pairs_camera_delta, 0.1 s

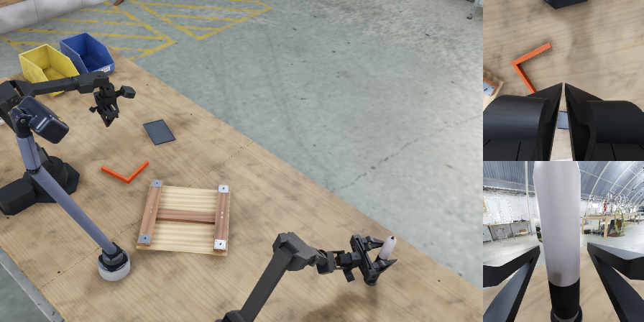R 474 296 1482, 98 -9 17, 18 69 -70, 60. L -507 -141 1752, -10 72 69, -55 -62 56, 3. Camera 1339, 10 -72 -69

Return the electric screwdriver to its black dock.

R: position x=-4 y=+1 z=+0 rotation rx=+0.0 ry=-0.1 rz=+0.3 | L: position x=+0 y=+0 z=+0 rotation rx=-0.1 ry=+0.0 rz=-0.1
